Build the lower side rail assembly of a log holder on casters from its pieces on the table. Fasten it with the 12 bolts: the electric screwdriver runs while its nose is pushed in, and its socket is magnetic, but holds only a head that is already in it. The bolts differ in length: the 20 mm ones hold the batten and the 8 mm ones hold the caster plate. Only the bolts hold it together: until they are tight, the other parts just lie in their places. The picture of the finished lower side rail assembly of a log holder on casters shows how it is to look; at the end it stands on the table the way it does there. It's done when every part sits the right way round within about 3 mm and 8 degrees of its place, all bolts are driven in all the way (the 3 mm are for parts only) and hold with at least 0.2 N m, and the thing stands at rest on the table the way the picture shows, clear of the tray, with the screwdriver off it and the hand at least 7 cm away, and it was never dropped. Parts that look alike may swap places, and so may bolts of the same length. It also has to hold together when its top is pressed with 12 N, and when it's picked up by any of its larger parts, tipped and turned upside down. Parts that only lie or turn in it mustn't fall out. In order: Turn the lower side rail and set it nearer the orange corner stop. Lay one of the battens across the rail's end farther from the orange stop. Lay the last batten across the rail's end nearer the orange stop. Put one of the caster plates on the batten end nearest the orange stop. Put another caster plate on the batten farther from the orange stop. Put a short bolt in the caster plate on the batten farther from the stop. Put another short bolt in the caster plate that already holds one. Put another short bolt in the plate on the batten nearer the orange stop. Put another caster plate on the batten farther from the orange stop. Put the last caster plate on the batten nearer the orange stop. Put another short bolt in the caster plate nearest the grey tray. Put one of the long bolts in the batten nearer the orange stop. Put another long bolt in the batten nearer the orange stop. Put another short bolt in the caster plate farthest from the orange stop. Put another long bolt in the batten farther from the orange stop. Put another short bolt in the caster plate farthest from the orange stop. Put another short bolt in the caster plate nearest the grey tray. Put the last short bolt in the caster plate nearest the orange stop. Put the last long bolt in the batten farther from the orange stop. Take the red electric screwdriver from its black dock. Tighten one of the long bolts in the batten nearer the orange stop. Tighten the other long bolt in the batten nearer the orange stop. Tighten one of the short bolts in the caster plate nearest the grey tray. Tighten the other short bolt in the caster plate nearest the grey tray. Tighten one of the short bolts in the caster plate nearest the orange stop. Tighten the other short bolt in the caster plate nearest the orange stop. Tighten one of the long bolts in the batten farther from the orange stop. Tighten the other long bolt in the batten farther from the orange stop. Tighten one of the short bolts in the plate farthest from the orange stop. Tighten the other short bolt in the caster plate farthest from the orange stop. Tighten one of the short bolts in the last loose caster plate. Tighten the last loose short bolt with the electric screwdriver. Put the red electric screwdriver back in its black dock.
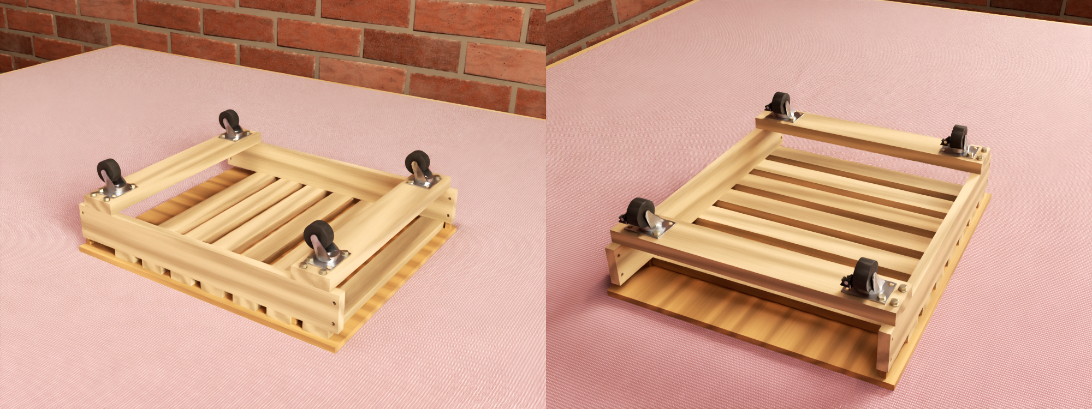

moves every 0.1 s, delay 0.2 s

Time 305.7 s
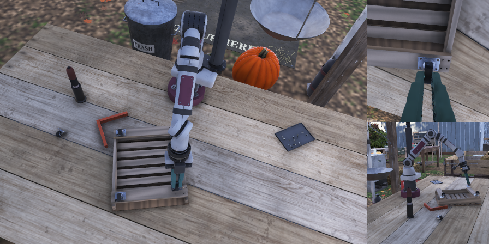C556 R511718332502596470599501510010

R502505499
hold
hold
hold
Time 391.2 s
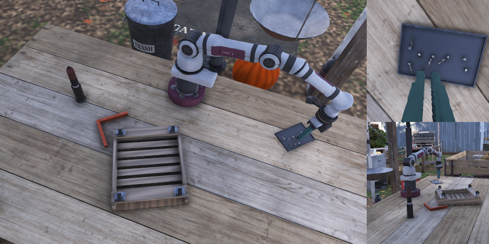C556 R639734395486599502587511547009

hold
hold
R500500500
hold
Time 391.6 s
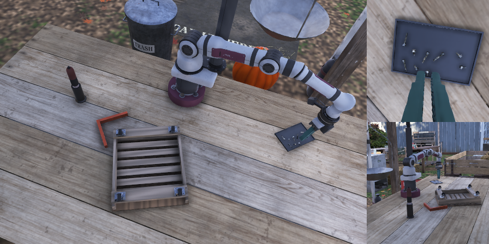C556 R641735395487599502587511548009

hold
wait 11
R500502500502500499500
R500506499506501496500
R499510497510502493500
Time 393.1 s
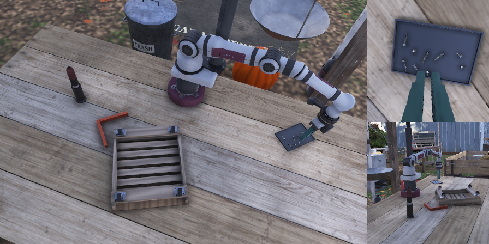C556 R641735395487599502587510548009

R499514496514503491500
R499514497514503491500
R500512499508502495500
R500509502503501498500
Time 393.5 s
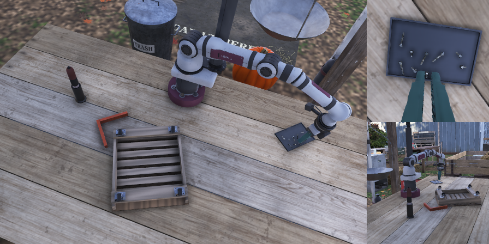C556 R641739394496599516589496546009

R499505503
R498502503
R499501503
R499500502
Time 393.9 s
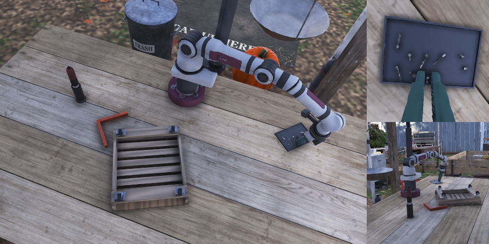C556 R640743394501597524589488544009

hold
hold
hold
hold
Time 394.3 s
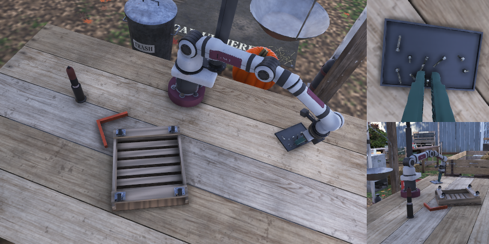C556 R640743395501597524589488544009

R500500500500500500491
hold
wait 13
R500498500
R500495500
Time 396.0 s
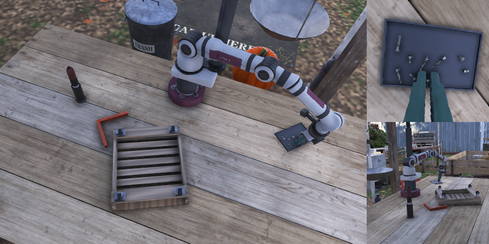C556 R640743395501597524589488544006

R500493500
R500492500
R498492500
R495492500499499501500
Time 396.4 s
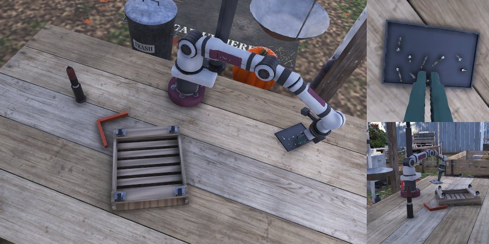C556 R640741395501597524589488544006

R489493499496497502500
R482494499494495503500
R473493499492493504500
R465492499489491506500
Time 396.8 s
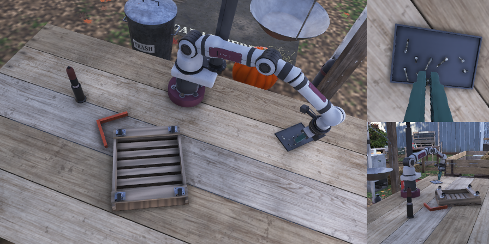C556 R637738394499598520588491547006

R457491499487488509500
R451491499486487512500
R447491498486486514500
R445490497487486516500
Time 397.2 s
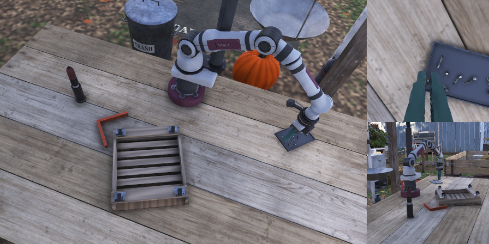C556 R620735393490599502580507559006

R444490497489486519500
R444490497490486521500
R444490498492487523500
R443489499494489524500
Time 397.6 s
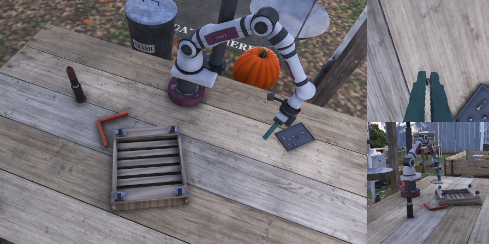C556 R596731391470593479561536570006

R442490500497490526500
R441491501501491528500
R441491502504494529500
R441491502507496530500
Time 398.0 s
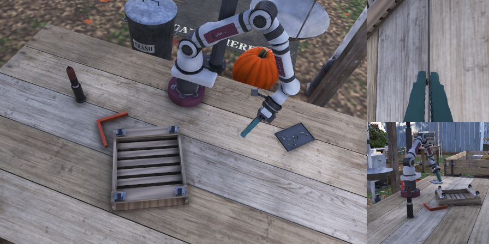C556 R572727390445576465532557576006

R443491503512498530500
R445491504515500530500
R448491505518502528500
R452491505521505526500
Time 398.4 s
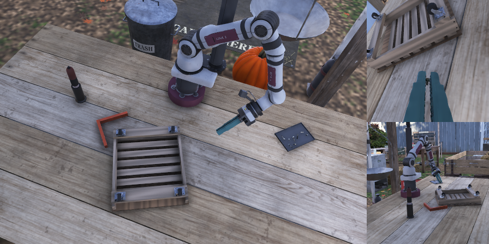C556 R546723391420551470503554584006

R455493506523507524500
R458495506523508522500
R462499505520508517500
R467503504517507513500
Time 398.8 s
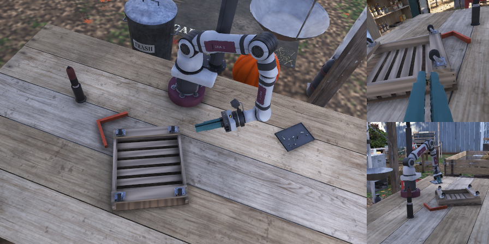C556 R525720392404524489495524597006

R475506502512505509500
R483507501508504505500
R489507501
R494505500
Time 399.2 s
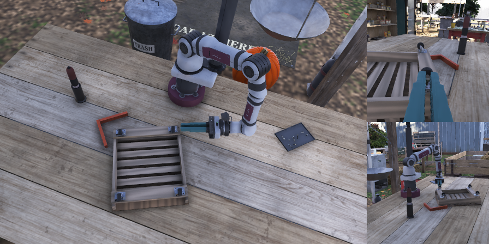C556 R512721393400507502502502600006

R498503500
hold
R500500500
hold
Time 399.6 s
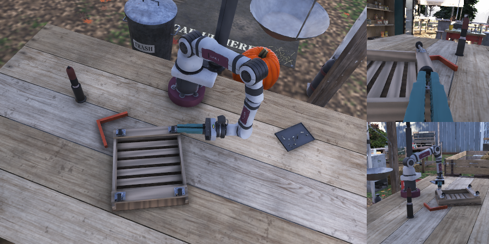C556 R510723393400506503503500600006

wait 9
R499502500
R499503500
R499503500
R499503500
R499503500
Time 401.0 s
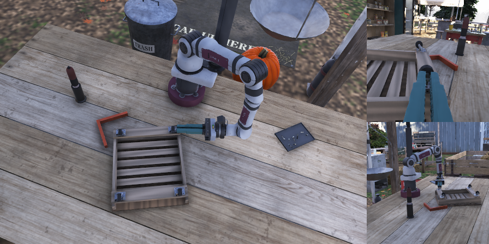C556 R510724393400506503503500600006

R498503499
hold
R500502500
hold
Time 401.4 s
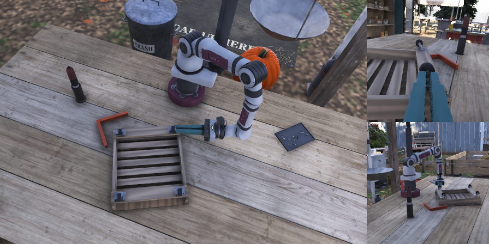C556 R509725393400506503503500600006

hold
hold
hold
hold
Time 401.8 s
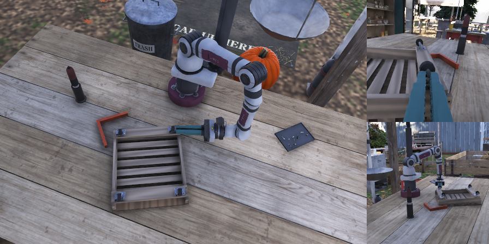C556 R509726393400506503503500600006

hold
R500500500500500500504
R500501500
R500502500
R500502500
R500502500
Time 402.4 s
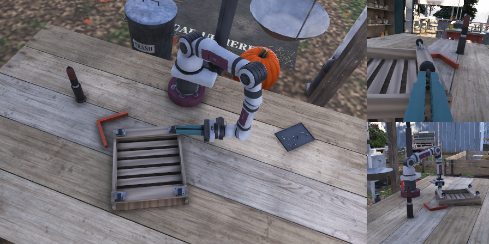C556 R509726393400506503503500600006

hold
R500502500500500500514
R500502500500500499504
R500500500500500499494
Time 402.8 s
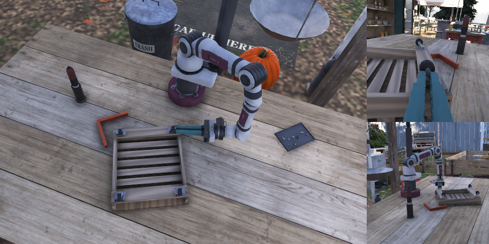C556 R509726393400506503503500600006

R500500500500500500494
hold
hold
hold
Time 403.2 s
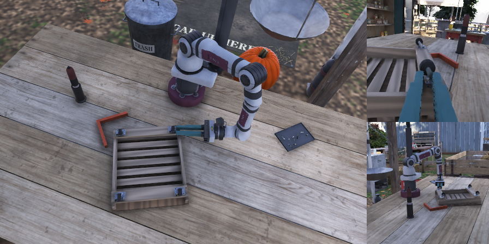C556 R509726393400506503503500600014

hold
hold
hold
hold
hold
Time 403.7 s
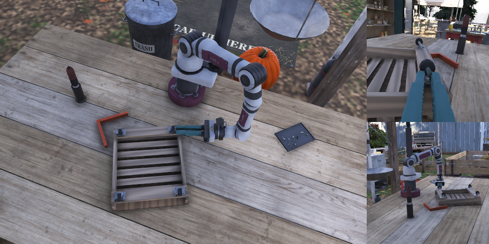C556 R509726393400506503503500600010

hold
hold
hold
hold
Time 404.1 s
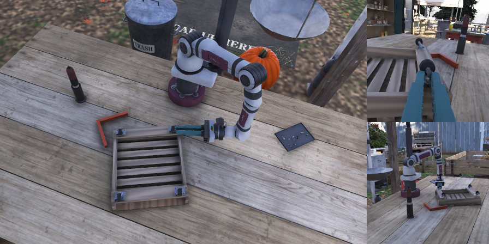C556 R509726393400506503503500600010

hold
hold
hold
hold
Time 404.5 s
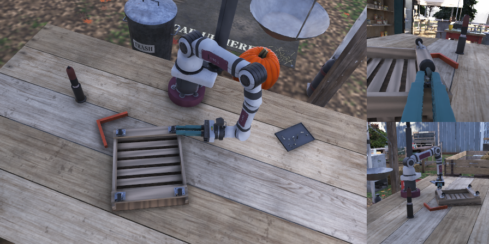C556 R509726393400506503503500600010

hold
hold
hold
hold
hold
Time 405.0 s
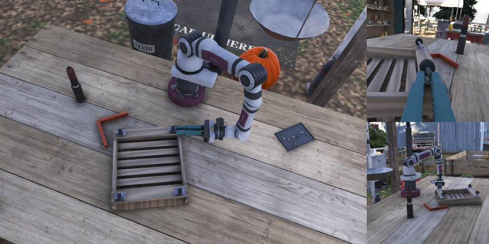C556 R509726393400506503503500600010

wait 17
R501500500
R502499500
R504497499
R506495499
R511492499497499499500
R517491499494497497500
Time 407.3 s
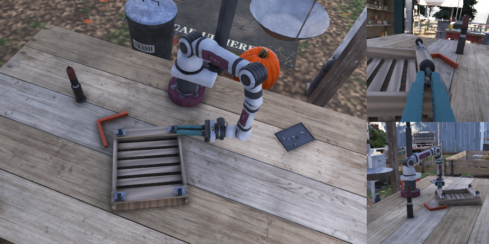C556 R510726393400506503503500600010

R522493499489495495500
R527495499484494493500
R531498499479493490500
R534502499475493486500
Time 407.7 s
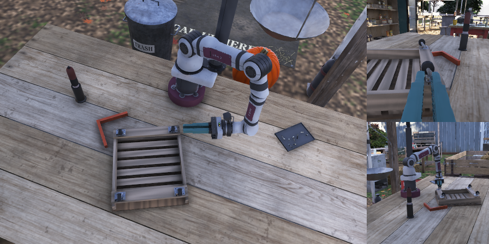C556 R517722393401511498499510600010

R537505499472493483500
R539506499472494481500
R540506499474496479500
R542507499475498476500
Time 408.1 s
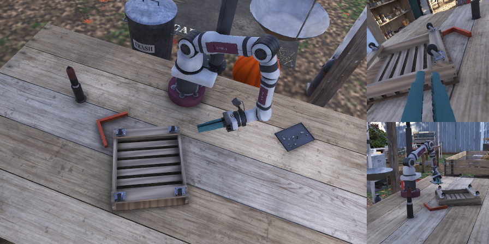C556 R532723393406527480494545589010

R545507499476500474500
R547506500479502473504
R549506501482505471500
R551507501484507469500
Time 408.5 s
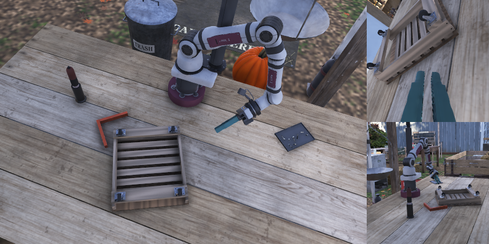C556 R551726394420547462512574566010

R553508501487509469500
R555508502490511469497
R558508503494514469500
R559508505497516470500
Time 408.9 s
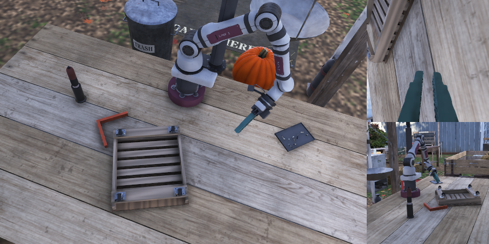C556 R573729395442568456551573545014

R560507505500518472500
R560505504503520473500
R559505505506521475500
R559505507508522478500
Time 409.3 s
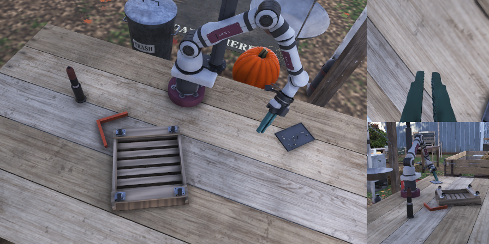C556 R598732398466586463586545525011

R557506507510522480500
R553505507511522482500
R546504506511519485500
R539503504510515489500
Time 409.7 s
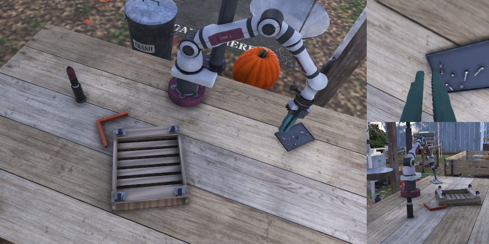C556 R623733402485597482599514497011

R528503502508511492500
R518502501505507494500
R509501501503504497500
R503501500
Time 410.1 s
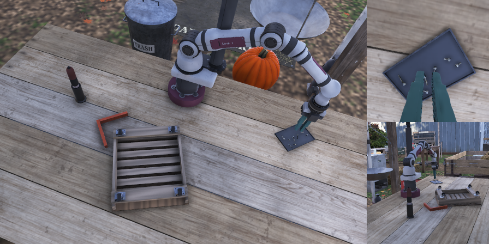C556 R640735405498600498597502475011

hold
hold
hold
hold
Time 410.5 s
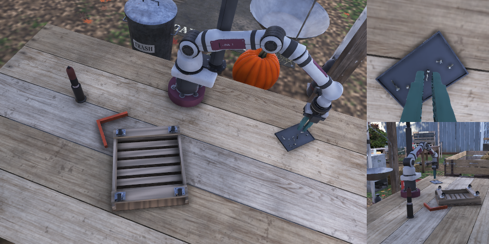C556 R642735405500600501596500471011

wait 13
R500502500
R500506500
R500511500500501500500
R500516500
R500516500500501499500
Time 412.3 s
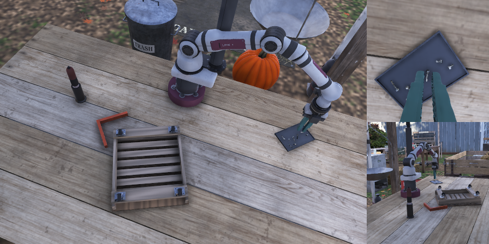C556 R642736405500600501596500471011

R500513500
R500509500
R500505500
R500502500
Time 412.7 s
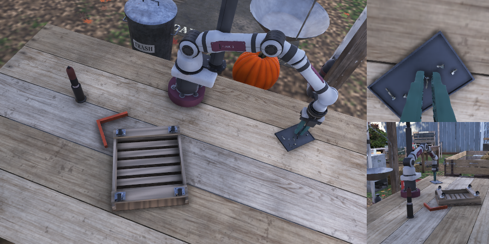C556 R642743405501600501595499470011

R500501500
hold
hold
hold
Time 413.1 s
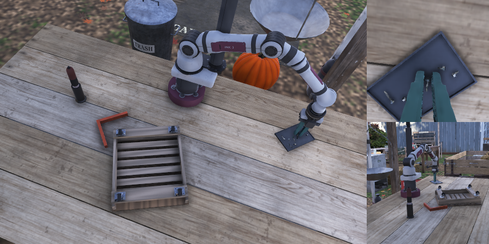C556 R642744405501600501595499470011

R500500500500500500489
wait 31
R500499500
R500497500
R500495500
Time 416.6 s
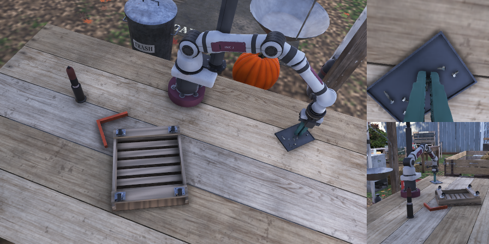C556 R642744405501600501595499470006

R500493500
R500492500
R499492500
R497493500500499501500
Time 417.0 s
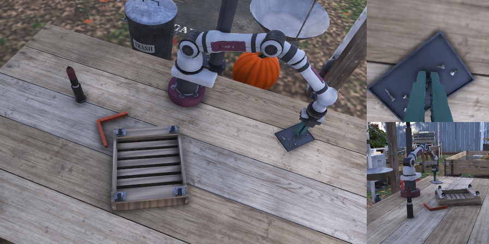C556 R642742405501600501595499470006

R492495501501497503500
R484497502503494505500
R474497502505491508500
R464496502506487511500
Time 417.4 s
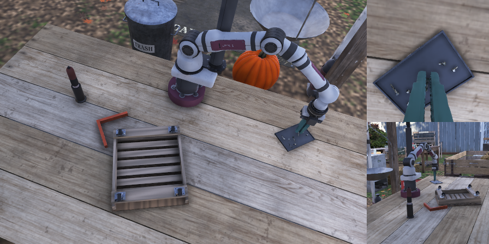C556 R640739405499600501596501472006

R454494503508483513500
R447494504510481515500
R443495503511480517500
R441495502511479517500
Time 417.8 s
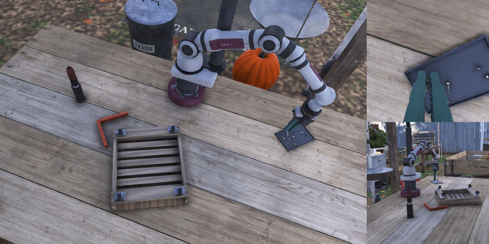C556 R625737406485599508598516491006

R442492501512479517500
R444490502513479517500
R444490502513479517500
R444489502513479518500
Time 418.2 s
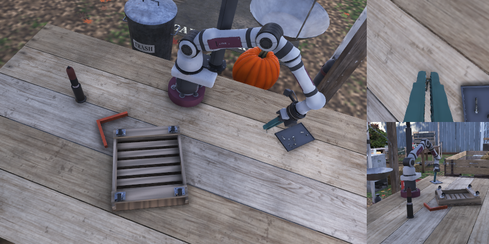C556 R601735406460590514590536525006

R444488501514479518500
R445489499515479518500
R445490498516479519500
R445490498516479520500
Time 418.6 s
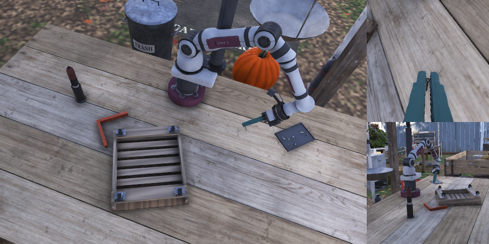C556 R576730406435575513566547558006

R446489498516479520500
R446488497517480520500
R446487496518480520500
R447487497519480520500
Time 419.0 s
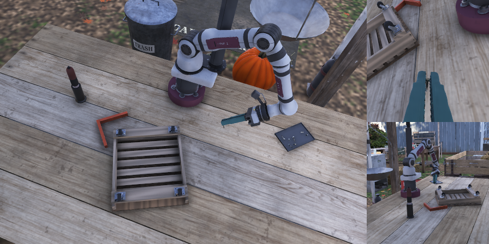C556 R553726404414551504530545584006

R449487497519481520500
R452489497518483518500
R458493496515485515500
R466498495512488512500
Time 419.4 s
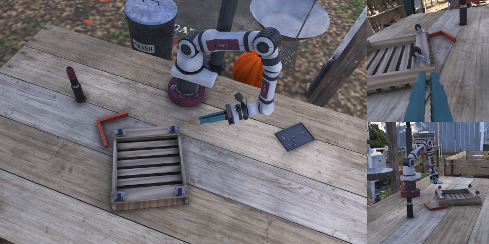C556 R529720402404525487493523597006

R474502496508492508500
R483504497505496505500
R491504497503498502500
R496504497
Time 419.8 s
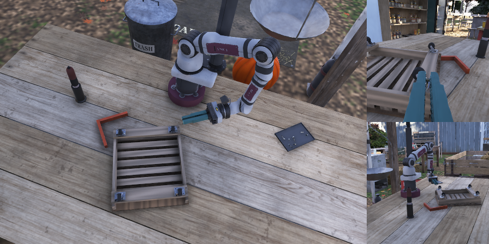C556 R514719400404510474474503596006

hold
hold
hold
hold
